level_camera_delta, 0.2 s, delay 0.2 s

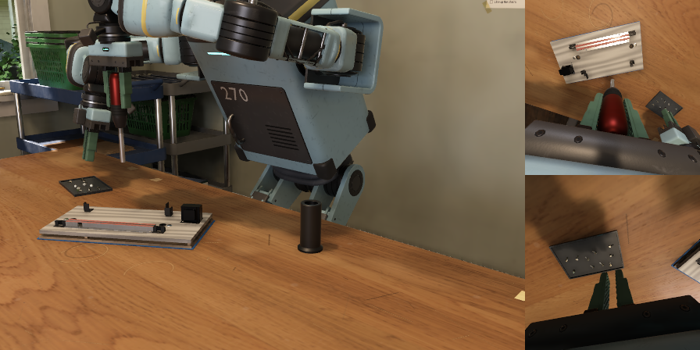R -434 316 1363, -18 98 -12, 56 0 -83, 12. L -298 155 1162, 0 100 0, -83 0 56, 33. Base. Camera 409, 0 26 97, 100 0 0

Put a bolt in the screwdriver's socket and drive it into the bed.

R500500500 L500499500500500500490 B500455500
